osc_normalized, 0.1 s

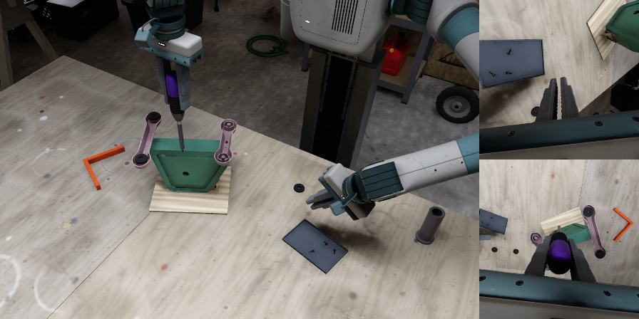R 670 -130 386, 0 0 -100, 0 -100 0, 33. L 549 185 114, -19 -57 -80, -4 -81 58, 7. Base. Camera 1266 409 976, -61 -38 -70, -53 85 0

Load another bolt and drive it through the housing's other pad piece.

[0.066, -0.084, -0.005, 0.007, 0.006, -0.044, 0.64, 0.011, 0.040, -0.032, 0.119, 0.070, 0.161, 0.86, 0.000, 0.000, 0.000]
